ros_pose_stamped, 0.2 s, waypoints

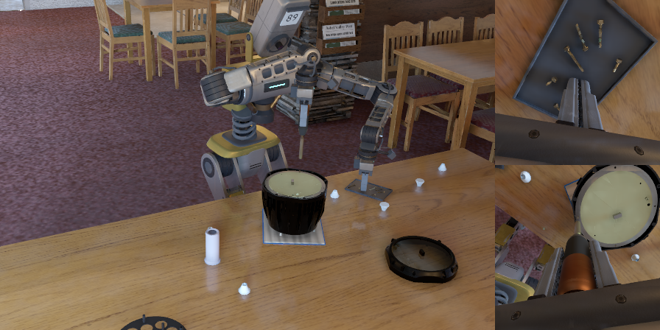R 390 -125 336, 0 0 -100, 69 -73 0, 31. L 413 180 15, 0 0 -100, 63 -78 0, 2. Base. Camera 1605 -1303 991, -71 56 -44, 61 79 2
right_pose: {position: {x: 0.3898, y: -0.1252, z: 0.3358}, orientation: {x: -0.929, y: -0.369, z: 0.001, w: 0.002}}
right_gripper: {position: 0.0305}
left_pose: {position: {x: 0.4127, y: 0.1802, z: 0.0150}, orientation: {x: -0.943, y: -0.333, z: 0.000, w: 0.000}}
left_gripper: {position: 0.0018}
base: {forward: 0.0000, left: 0.0000, turn_left: 0.000}

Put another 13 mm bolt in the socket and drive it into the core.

right_pose: {position: {x: 0.3956, y: -0.1153, z: 0.3431}, orientation: {x: -0.929, y: -0.369, z: 0.001, w: 0.002}}
right_gripper: {position: 0.0000}
left_pose: {position: {x: 0.4130, y: 0.1784, z: 0.0210}, orientation: {x: -0.942, y: -0.335, z: 0.002, w: -0.001}}
left_gripper: {position: 0.0004}
